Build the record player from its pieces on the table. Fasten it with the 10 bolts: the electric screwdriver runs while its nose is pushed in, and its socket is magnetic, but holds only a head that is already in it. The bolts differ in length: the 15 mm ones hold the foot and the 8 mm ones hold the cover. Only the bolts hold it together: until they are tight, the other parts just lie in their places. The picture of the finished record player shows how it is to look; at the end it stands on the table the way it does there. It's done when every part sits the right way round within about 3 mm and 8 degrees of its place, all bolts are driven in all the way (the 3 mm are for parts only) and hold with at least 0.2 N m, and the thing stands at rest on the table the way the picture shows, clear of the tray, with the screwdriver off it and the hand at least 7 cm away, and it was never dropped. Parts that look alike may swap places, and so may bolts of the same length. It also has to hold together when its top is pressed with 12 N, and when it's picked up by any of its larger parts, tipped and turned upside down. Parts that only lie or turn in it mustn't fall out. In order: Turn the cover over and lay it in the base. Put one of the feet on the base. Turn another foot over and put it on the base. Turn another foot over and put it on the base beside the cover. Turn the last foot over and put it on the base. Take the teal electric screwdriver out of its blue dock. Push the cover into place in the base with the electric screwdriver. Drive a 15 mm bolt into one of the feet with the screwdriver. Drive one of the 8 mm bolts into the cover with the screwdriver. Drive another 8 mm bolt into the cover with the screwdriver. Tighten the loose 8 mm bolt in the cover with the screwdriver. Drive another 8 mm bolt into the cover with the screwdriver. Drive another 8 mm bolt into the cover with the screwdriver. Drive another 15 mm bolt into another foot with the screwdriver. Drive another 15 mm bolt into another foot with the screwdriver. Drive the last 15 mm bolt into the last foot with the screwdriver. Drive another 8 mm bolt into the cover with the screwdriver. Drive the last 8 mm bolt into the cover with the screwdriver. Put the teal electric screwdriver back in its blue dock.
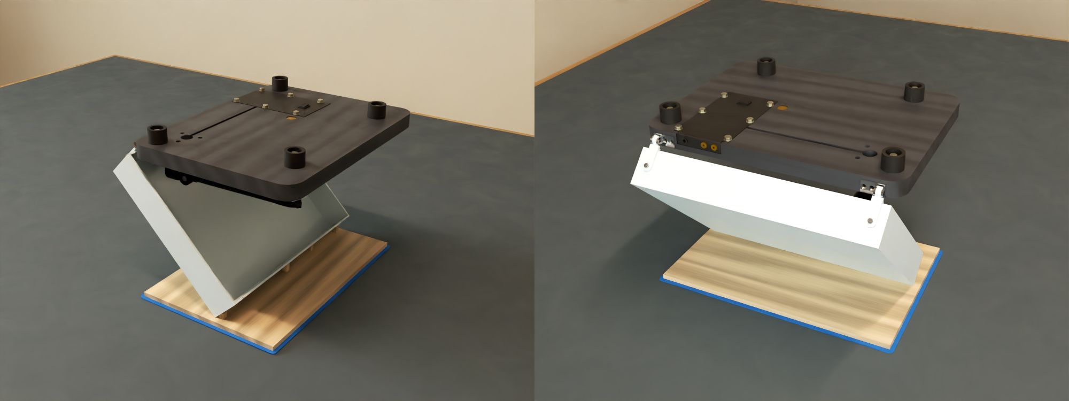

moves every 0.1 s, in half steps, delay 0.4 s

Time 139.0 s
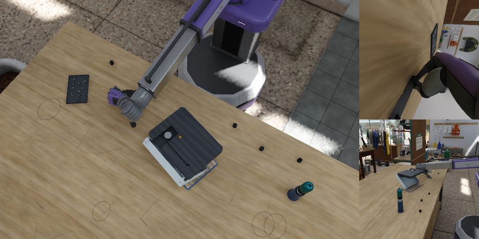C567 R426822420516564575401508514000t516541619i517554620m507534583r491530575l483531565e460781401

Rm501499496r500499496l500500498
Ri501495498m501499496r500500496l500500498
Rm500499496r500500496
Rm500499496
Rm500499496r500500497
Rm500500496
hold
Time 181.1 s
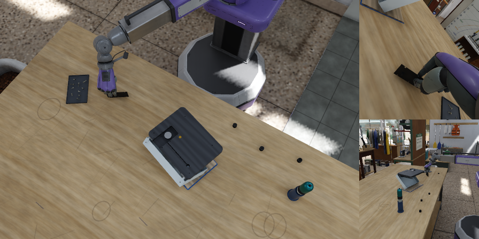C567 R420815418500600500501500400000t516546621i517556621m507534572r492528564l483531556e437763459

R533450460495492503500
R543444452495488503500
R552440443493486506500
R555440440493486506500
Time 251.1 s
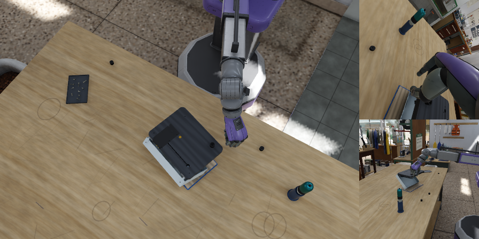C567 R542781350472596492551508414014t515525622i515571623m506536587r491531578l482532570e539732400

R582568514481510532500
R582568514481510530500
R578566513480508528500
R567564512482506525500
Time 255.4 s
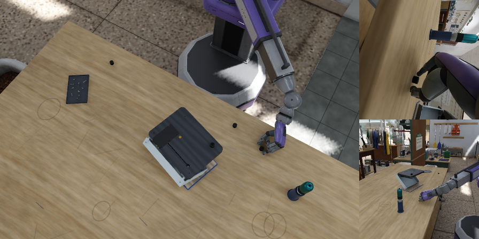C567 R580822355425562475532500405014t515525622i515571623m506536587r491531578l482532570e598783417

Rt500505500i500499500
Rt500500499i500503501
Rt500504498i500501500m500500499r500500499l500500499
Rt500505499i500497500m500499496r500499496l501499497
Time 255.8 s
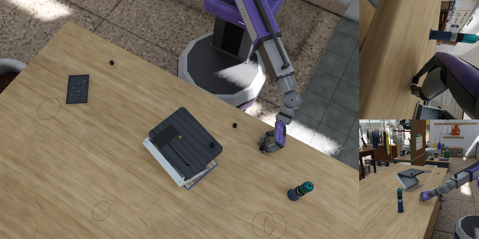C567 R580822355425562475532500405006t515529622i515564622m506536587r491531578l482532570e598783417

Rt500505499m500498496l501499496
Rm500498496r500499496l501499496
Rm500499496r500499496l501500497
Rt501504499i501496499r500499496
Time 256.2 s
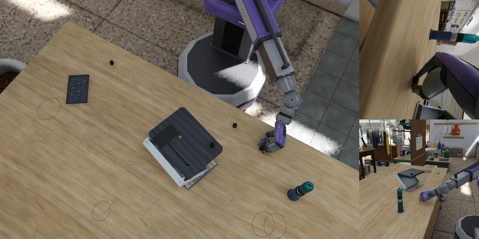C567 R580822355425562475532500405003t515533621i516565623m506536587r491531578l482532570e598783417

Rm500499497
Rl500500499
hold
hold
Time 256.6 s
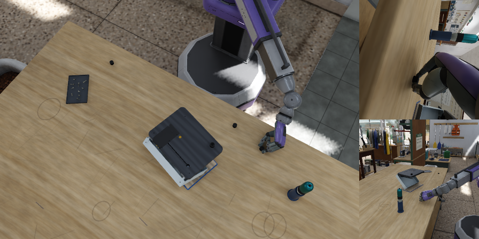C567 R580822355425562475532500405000t515534621i515564623m507534581r491530572l483531565e598783417

R498494500500500498500t500505499
R498488500502500491500r500500499
R496486501506500484500
R494488501510500475500
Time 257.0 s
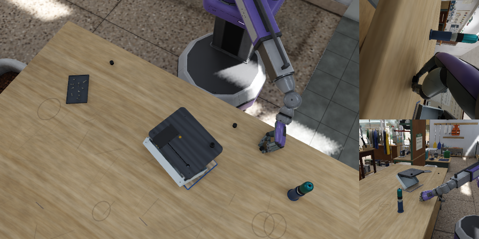C567 R580822355425562475532500405000t515534622i516564622m507533579r491530571l482531563e598783417

R494490500510500466500
R494492500511500462500
R494492500513500462500
R494494500513500462500
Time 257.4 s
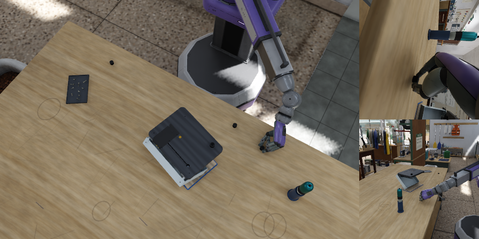C567 R580821355430568476532500405000t515535622i516564622m507533579r491530571l482531563e596780416

R493494498513500462500
R491494498513500462500
R491496498513500462500
R492496500513500462500
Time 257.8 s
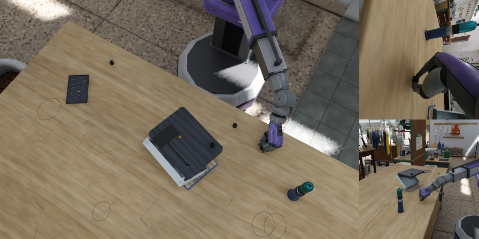C567 R580820355449585483532500405000t515535622i516564622m507533579r491530571l482531563e588773414

R492496500513500462500
R491496498515500461500
R491496498515502463500i500496500
R491498498515502463500
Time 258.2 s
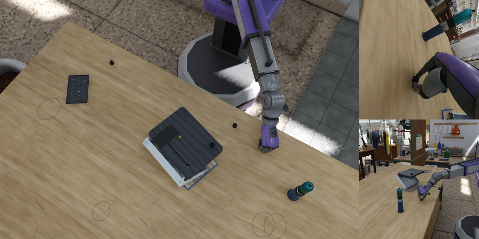C567 R579820355473596491532500405000t515535622i516564622m507533579r491530571l482531563e577769410

R491500498515502463500t501504499
R491502498517500463500
R491502498517502463500
R491502498515502463500t501505498
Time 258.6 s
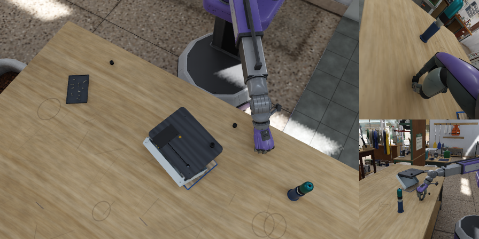C567 R579820355499600501532501405000t515535622i516565623m507533579r491530571l482531563e566767405

R494500500515502463500
R494500500515500463500
R494502500515502463500
R491504498514502467500
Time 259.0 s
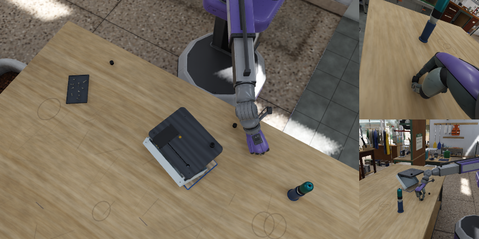C567 R578821354524596512531504405000t515535622i516564622m507533579r491530571l482531563e555769400

R493504498511500472500
R496502499508500482500
R499502502t500504499i500497500
R499502502501500498500t500502500i500499500
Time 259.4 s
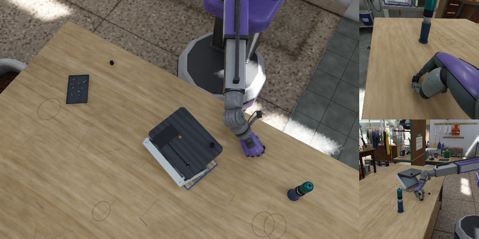C567 R578821354548585521531506405000t516535622i516564623m507533579r491530571l482531563e545774395

Rt500499500i500501500r500500499
Rr500500499
Ri500501500r500500501
Rt500499500i500501500r500500501
